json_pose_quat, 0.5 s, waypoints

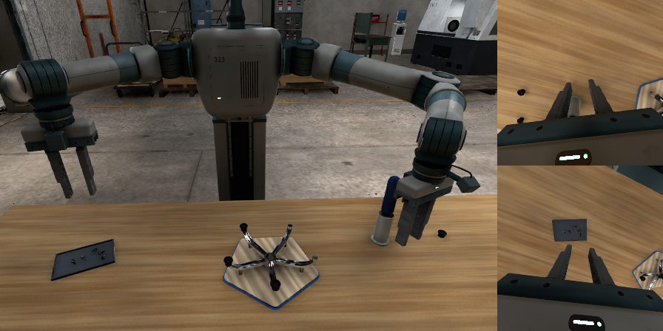R 576 -371 219, 0 0 -100, -22 97 0, 40. L 632 412 103, 0 -1 -100, 42 -91 1, 40. Camera 1173 22 586, -89 1 -46, 2 100 -1
{"right": {"position": [0.576, -0.371, 0.219], "rotation": [0.002, -0.113, 0.994, 0.001], "gripper": 0.040}, "left": {"position": [0.632, 0.412, 0.103], "rotation": [0.003, 0.977, 0.214, -0.002], "gripper": 0.040}}

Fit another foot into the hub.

{"left": {"position": [0.526, 0.584, 0.085], "rotation": [0.002, 0.977, 0.215, -0.002]}}
